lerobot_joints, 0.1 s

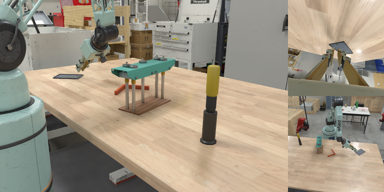R joints 6 42 128 104 49 6, 746 174 64, 37 70 -61, -91 41 -8, 16. Torso joints 6. Base. Camera -567 -690 371, 90 33 -30, 35 -94 0
{"j1.pos": 6.0, "j2.pos": 42.0, "j3.pos": 128.2, "j4.pos": 104.4, "j5.pos": 49.2, "j6.pos": 6.3, "grip.pos": 9, "t1.pos": 6.2, "forward.pos": 0.0, "left.pos": 0.0, "turn_left.pos": 0.0}

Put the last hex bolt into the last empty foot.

{"j1.pos": 4.5, "j2.pos": 43.2, "j3.pos": 127.9, "j4.pos": 108.3, "j5.pos": 49.1, "j6.pos": 9.0, "grip.pos": 9, "t1.pos": 6.2, "forward.pos": 0.0, "left.pos": 0.0, "turn_left.pos": 0.0}
